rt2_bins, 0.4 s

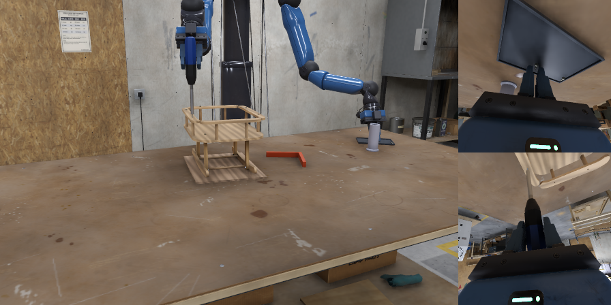R 791 -383 354, 61 -14 -78, 22 97 0, 36. L 555 439 20, 42 -5 -91, 12 99 0, 10. Base. Camera 1982 -561 406, -94 23 -26, 24 97 0

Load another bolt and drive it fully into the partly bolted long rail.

0 128 128 128 128 128 128 254 128 128 128 128 128 128 228 128 128 128
